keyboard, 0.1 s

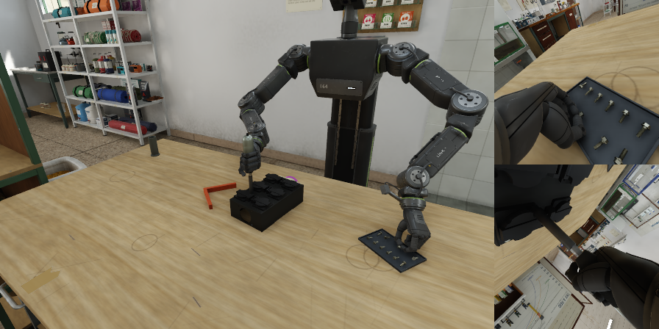R -50 390 812, -77 10 -63, 63 16 -76, 0, tips 31 55 85, 16 28 63, 5 26 63, -7 22 60, -18 22 59. L 403 577 642, -34 94 -5, -15 -1 99, 0, tips 15 -33 89, 16 -46 90, 5 -37 59, -9 -34 53, -18 -33 48. Base. Camera 577, -2 42 91, 100 5 0

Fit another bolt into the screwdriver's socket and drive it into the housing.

L> index 0 1 0 middle 1 0 -2 ring 0 0 -1
